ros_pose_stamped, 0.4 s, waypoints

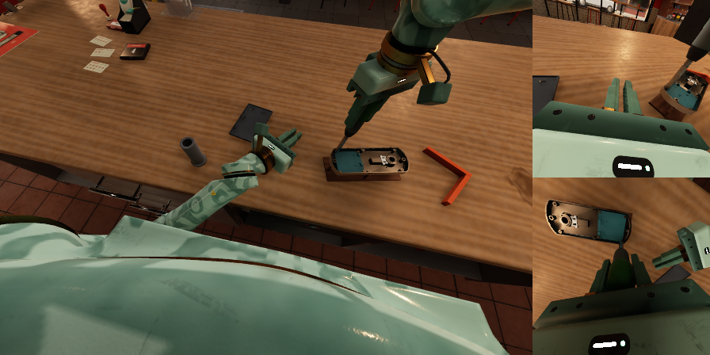R 487 -120 183, 0 1 -100, -60 80 1, 35. L 498 6 75, 85 -49 -20, -50 -86 0, 9. Base. Camera 173 13 480, 40 9 -91, 23 -97 0
right_pose: {position: {x: 0.4870, y: -0.1202, z: 0.1832}, orientation: {x: -0.314, y: 0.949, z: 0.005, w: 0.002}}
right_gripper: {position: 0.0348}
left_pose: {position: {x: 0.4984, y: 0.0059, z: 0.0754}, orientation: {x: 0.749, y: -0.201, z: 0.609, w: 0.167}}
left_gripper: {position: 0.0090}
base: {forward: 0.0000, left: 0.0000, turn_left: 0.000}

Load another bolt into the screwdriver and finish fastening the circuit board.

right_pose: {position: {x: 0.4860, y: -0.1198, z: 0.1822}, orientation: {x: -0.314, y: 0.949, z: 0.005, w: 0.002}}
right_gripper: {position: 0.0248}
left_pose: {position: {x: 0.4983, y: 0.0059, z: 0.0756}, orientation: {x: 0.748, y: -0.201, z: 0.610, w: 0.167}}
left_gripper: {position: 0.0095}
base: {forward: 0.0000, left: -0.0002, turn_left: 0.000}
